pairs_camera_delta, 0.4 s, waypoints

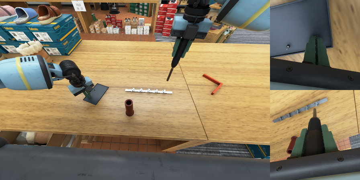R 185 -154 391, -1 62 78, 98 18 -13, 27. L -292 36 580, 0 61 80, -74 54 -41, 2. Base. Camera 1259, 0 -60 -80

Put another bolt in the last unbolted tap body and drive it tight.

R: position x=+0 y=-1 z=+0 rotation rx=+0.1 ry=+0.3 rz=-0.3 grip=-27 | L: position x=+0 y=-15 z=-20 rotation rx=+0.2 ry=+0.6 rz=+0.6 grip=-2 | base forward=+0 left=-1 turn_left=+0.0
